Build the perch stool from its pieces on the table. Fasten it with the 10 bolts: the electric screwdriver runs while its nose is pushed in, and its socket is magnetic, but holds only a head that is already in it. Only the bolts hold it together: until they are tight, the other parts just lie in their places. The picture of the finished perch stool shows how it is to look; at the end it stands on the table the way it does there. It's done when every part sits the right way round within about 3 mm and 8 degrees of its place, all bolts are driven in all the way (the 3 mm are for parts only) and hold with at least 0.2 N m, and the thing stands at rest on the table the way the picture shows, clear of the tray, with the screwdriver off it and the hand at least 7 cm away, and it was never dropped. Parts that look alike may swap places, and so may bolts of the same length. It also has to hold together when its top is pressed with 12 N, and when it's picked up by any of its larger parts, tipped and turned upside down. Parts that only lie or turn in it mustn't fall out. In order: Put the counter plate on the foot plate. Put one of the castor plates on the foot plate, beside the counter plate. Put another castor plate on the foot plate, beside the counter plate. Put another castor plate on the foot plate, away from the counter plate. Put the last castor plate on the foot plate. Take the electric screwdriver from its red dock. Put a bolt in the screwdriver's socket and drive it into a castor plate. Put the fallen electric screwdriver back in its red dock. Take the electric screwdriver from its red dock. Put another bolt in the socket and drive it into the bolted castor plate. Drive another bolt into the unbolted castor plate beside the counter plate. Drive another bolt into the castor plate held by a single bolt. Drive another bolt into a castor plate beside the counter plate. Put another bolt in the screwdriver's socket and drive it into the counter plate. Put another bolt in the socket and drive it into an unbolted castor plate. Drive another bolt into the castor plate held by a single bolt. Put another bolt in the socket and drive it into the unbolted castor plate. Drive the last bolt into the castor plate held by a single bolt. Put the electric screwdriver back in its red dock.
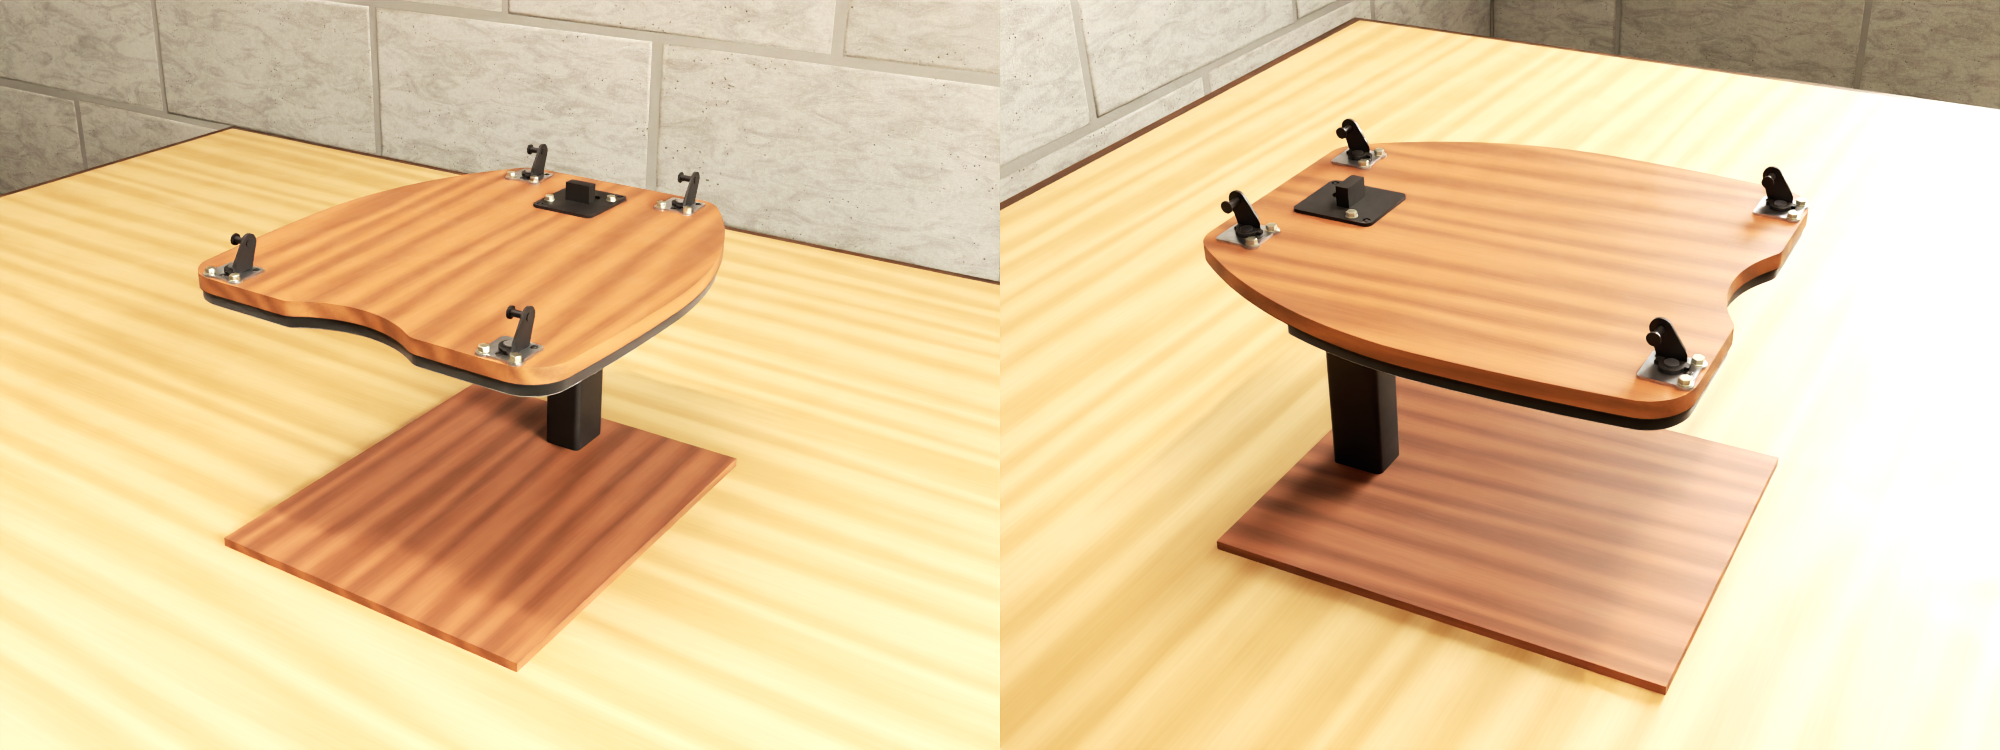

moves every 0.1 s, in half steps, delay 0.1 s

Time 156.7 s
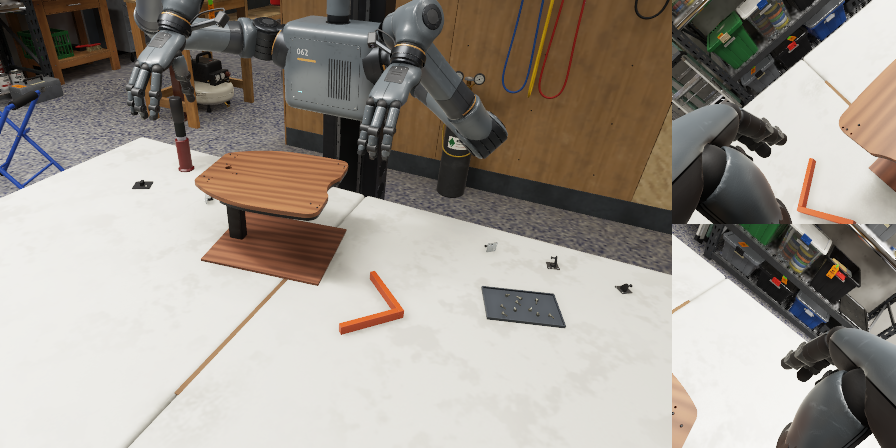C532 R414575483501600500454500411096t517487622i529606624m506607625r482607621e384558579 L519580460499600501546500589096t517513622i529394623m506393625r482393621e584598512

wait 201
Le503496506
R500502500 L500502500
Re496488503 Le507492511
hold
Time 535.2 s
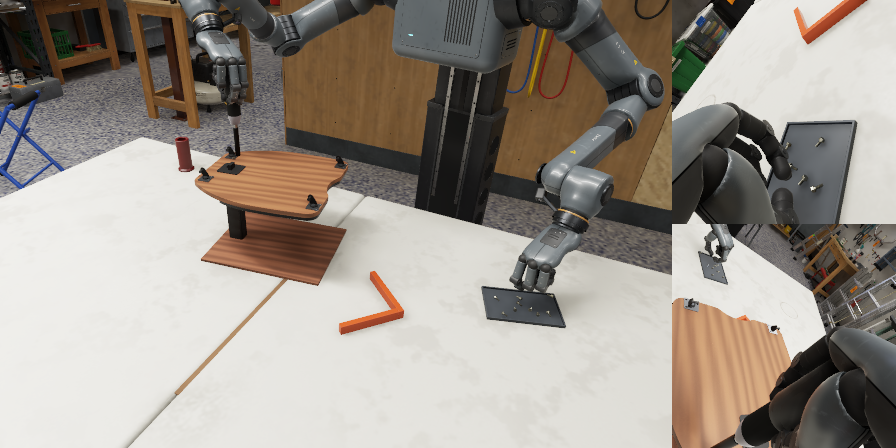C532 R442577503499599489559492420016t508528622i525563624m506559623r486543557e461564599 L596647432503600493580501560000t517465607i525442609m506456575r487460567e667573515

hold
hold
hold
hold
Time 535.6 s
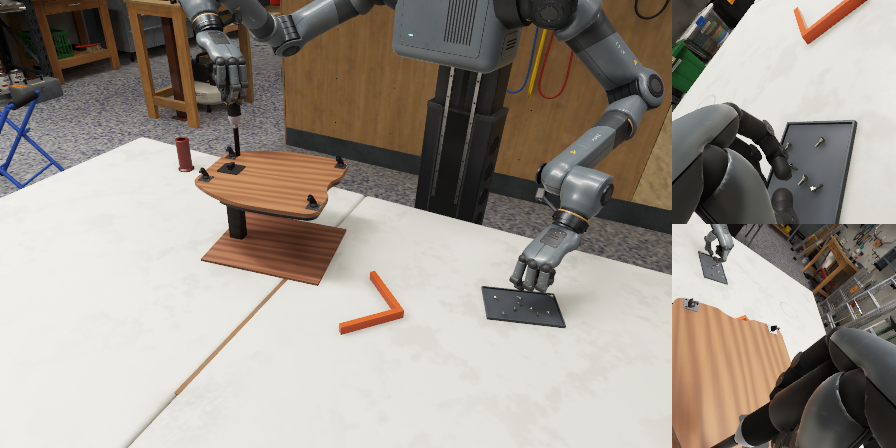C532 R442577503499599489559492420016t508528622i525563624m506559623r486543557e461564599 L596647432503600493580501560000t517465607i525442609m506456575r487460567e667573515

hold
hold
hold
hold
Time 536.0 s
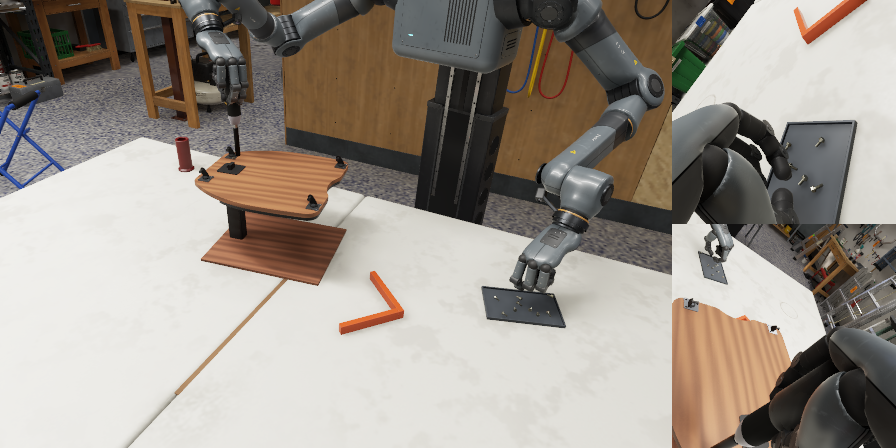C532 R442577503499599489559492420016t508528622i525563624m506559623r486543557e461564599 L596647432504600493580501560000t517465607i525442609m506456575r487460567e667573515

hold
hold
hold
hold
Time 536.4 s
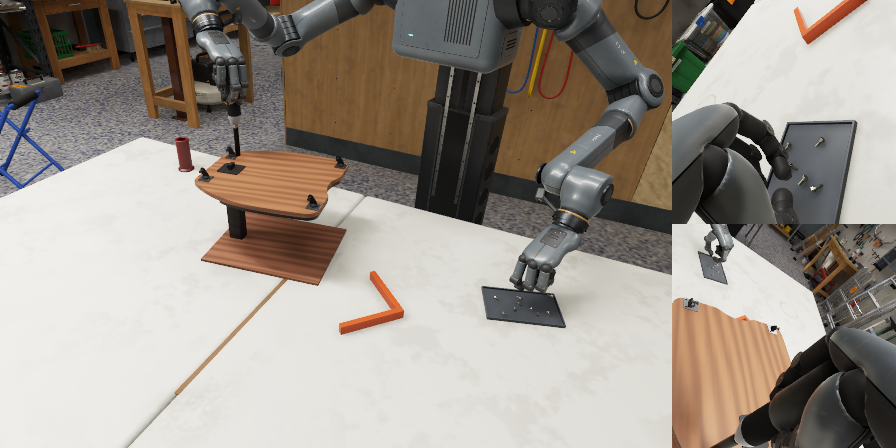C532 R442577503499599489559492420016t508528622i525563624m506559623r486543557e461564599 L596647432504600493580501560000t517465607i525442609m506456575r487460567e667573515

hold
hold
hold
hold
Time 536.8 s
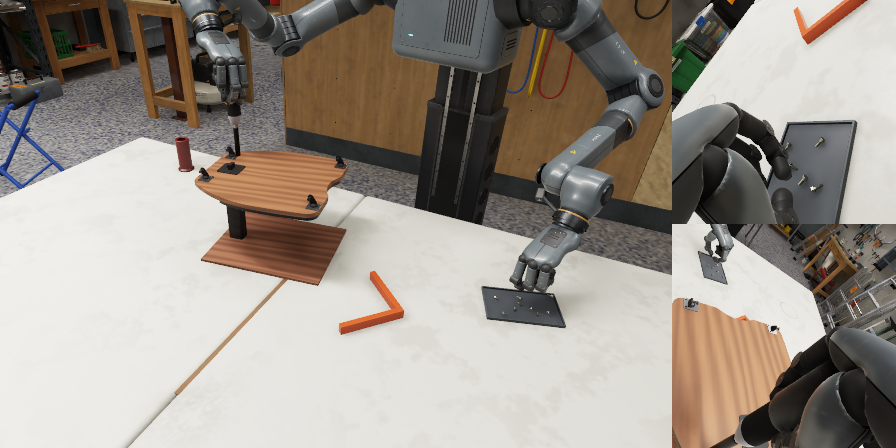C532 R442577503499599489559492420016t508528622i525563624m506558623r486543557e461564599 L596647432504600493580501560000t517465607i525442609m506456575r487460567e667573515

hold
hold
hold
hold
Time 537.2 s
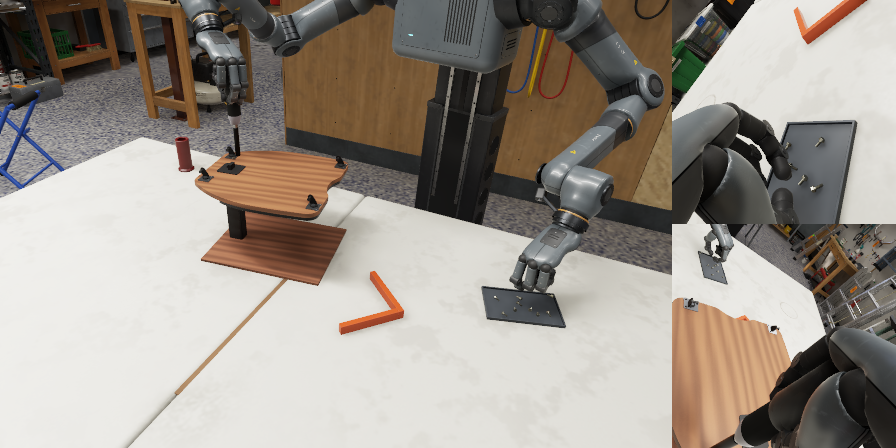C532 R442577503499599489559492420016t508528622i525563624m506558623r486543557e461564599 L596647432504600493580501560000t517465607i525442609m506456575r487460567e667573515

hold
hold
hold
hold
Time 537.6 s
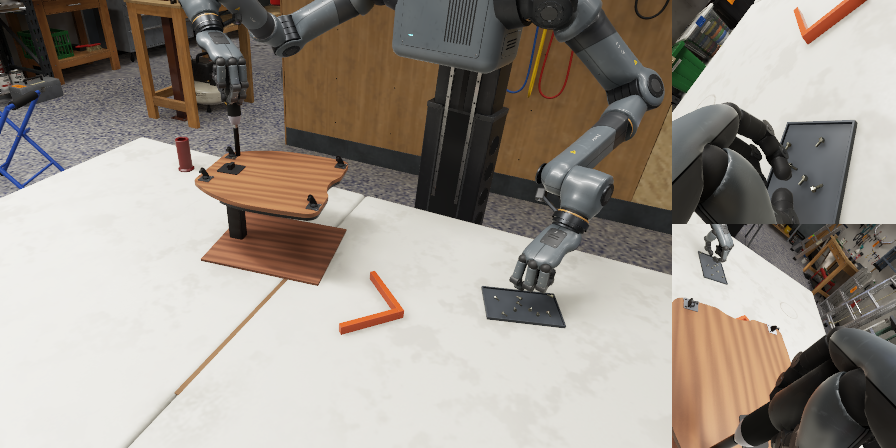C532 R442577503499599489559492420016t508528622i525563624m506558623r486543557e461564599 L596647432504600493580501560000t517465607i525442609m506456575r487460567e667573515

hold
hold
hold
hold
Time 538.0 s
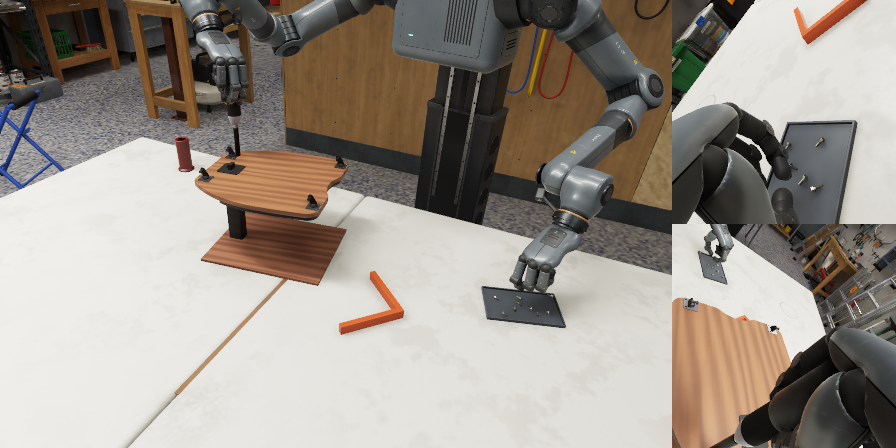C532 R442577503499599489559492420016t508528622i525563624m506558623r486543557e461564599 L596647432504600493580501560000t517465607i525442609m506456575r487460567e667573515

hold
hold
hold
hold
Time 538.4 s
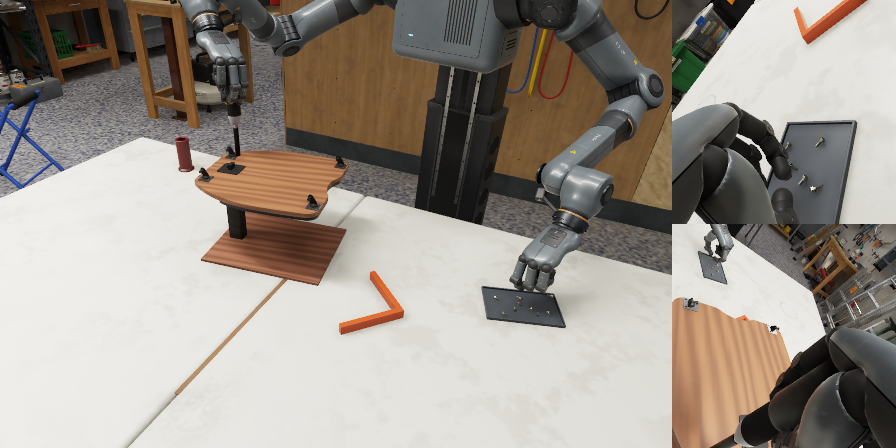C532 R442577503499599489559492420016t508528622i525563624m506558623r486543557e461564599 L596647432504600493580501560000t517465607i525442609m506456575r487460567e667573515

hold
hold
hold
hold
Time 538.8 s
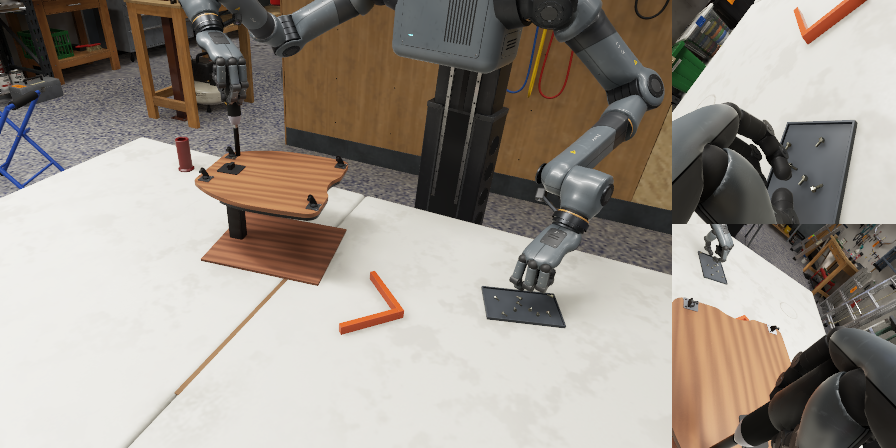C532 R442577503499599489559492420016t508528622i525563624m506558623r486543557e461564599 L596647432504600493580501560000t517465607i525442609m506456575r487460567e667573515

hold
hold
hold
hold
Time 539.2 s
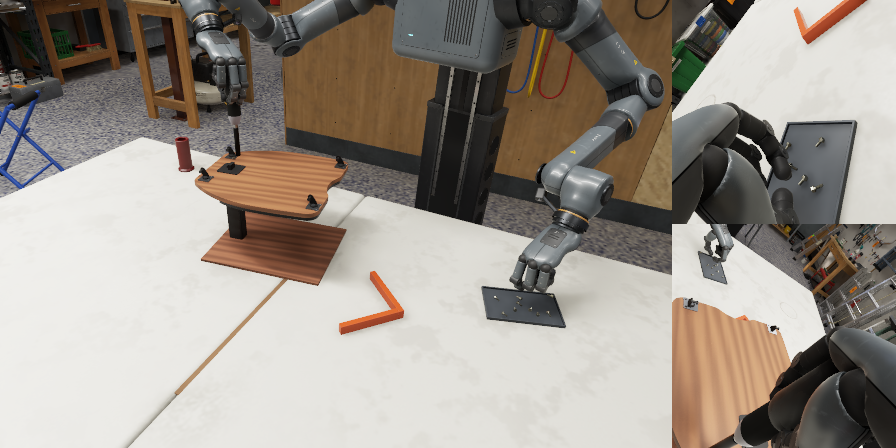C532 R442577503499599489559492420016t508528622i525563624m506558623r486543557e461564599 L596647432504600493580501560000t517465607i525442609m506456575r487460567e667573515

Rt512534486
hold
hold
hold
